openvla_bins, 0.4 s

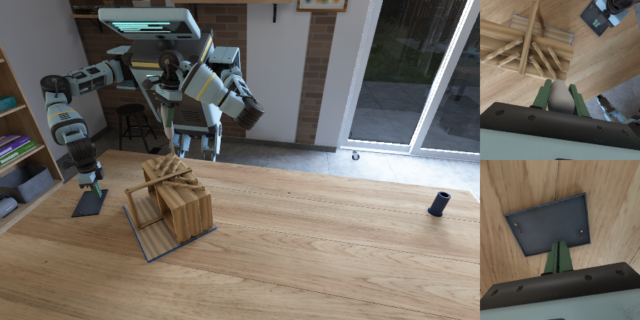R -569 136 1036, 0 84 54, -15 -53 83, 2. L -266 -137 932, -19 89 40, -61 -43 67, 33. Base. Camera 1468, 0 -84 -54

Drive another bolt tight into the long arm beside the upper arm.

128 128 128 128 128 128 10 128 129 129 128 128 128 0 128 128 128
